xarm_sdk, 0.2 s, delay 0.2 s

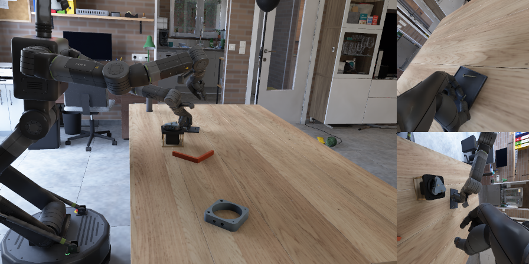R 679 -202 250, 56 18 -81, -43 90 -9, 11, tips 15 29 125, 15 66 125, 6 43 74, -10 40 66, -22 39 60. L 668 97 0, 0 -1 -100, -69 -73 1, 4, tips 17 -33 106, 18 -61 108, 6 -43 74, -10 -40 66, -21 -39 59. Base. Camera 368 -1547 536, 21 93 -31, 98 -20 5
right.set_servo_cartesian([679.1, -202.3, 250.4, -173.3, 35.5, -150.7])
right.set_gripper_position(97)
right.move_thumb(15.2, 28.6, 124.7)
right.move_index(15.4, 65.8, 125.5)
right.move_middle(6.4, 43.3, 74.3)
right.move_ring(-10.4, 40.5, 66.1)
right.move_little(-21.6, 39.0, 59.5)
left.set_servo_cartesian([667.6, 96.7, -0.1, 179.4, -0.3, -43.3])
left.set_gripper_position(32)
left.move_thumb(17.2, -33.4, 106.1)
left.move_index(18.0, -60.7, 107.6)
left.move_middle(6.2, -43.3, 74.0)
left.move_ring(-9.7, -40.3, 65.7)
left.move_little(-21.3, -39.1, 59.4)
base.move(0.0, 0.0, 0.0)

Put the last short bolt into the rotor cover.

right.set_servo_cartesian([679.2, -202.1, 250.5, -173.3, 35.5, -150.7])
right.set_gripper_position(98)
right.move_thumb(15.3, 28.6, 124.7)
right.move_index(15.3, 65.5, 125.4)
right.move_middle(6.4, 43.4, 74.5)
right.move_ring(-10.5, 40.2, 65.9)
right.move_little(-21.0, 38.9, 59.4)
left.set_servo_cartesian([667.8, 96.2, -1.8, 179.5, -0.3, -43.3])
left.set_gripper_position(0)
left.move_thumb(18.1, -37.0, 104.6)
left.move_index(19.0, -57.7, 106.1)
left.move_middle(6.2, -43.3, 72.0)
left.move_ring(-9.7, -40.3, 64.2)
left.move_little(-21.3, -39.1, 57.5)
base.move(0.1, -0.1, 0.0)
